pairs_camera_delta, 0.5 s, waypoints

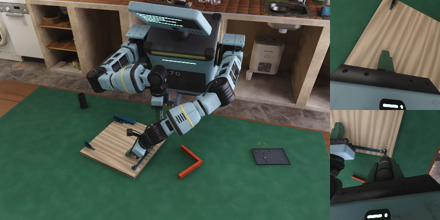R -28 23 1190, 1 79 61, 10 -61 78, 35. L -165 197 1165, -64 49 60, 28 -58 77, 0. Base. Camera 889, -1 -80 -60

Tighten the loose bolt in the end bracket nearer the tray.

R: position x=-1 y=+3 z=+1 rotation rx=-0.6 ry=-0.2 rz=+0.4 grip=-10 | L: position x=+0 y=+3 z=+3 rotation rx=+0.2 ry=+0.3 rz=-0.2 grip=+1
